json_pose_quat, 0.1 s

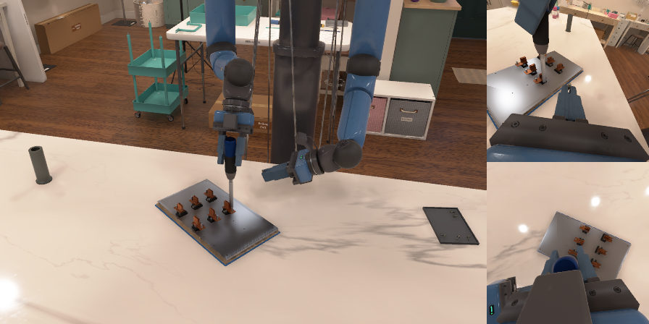R 461 -91 179, 52 1 -86, 0 -100 -1, 35. L 381 -6 99, 1 -91 -42, -100 -1 0, 3. Camera 1369 166 747, -83 -20 -52, -24 97 0
{"right": {"position": [0.461, -0.091, 0.179], "rotation": [0.007, -0.963, 0.000, -0.268], "gripper": 0.035}, "left": {"position": [0.381, -0.006, 0.099], "rotation": [0.380, 0.599, -0.592, 0.383], "gripper": 0.003}}

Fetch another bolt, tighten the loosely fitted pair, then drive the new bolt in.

{"right": {"position": [0.462, -0.093, 0.179], "rotation": [0.007, -0.964, 0.000, -0.267], "gripper": 0.000}, "left": {"gripper": 0.006}}
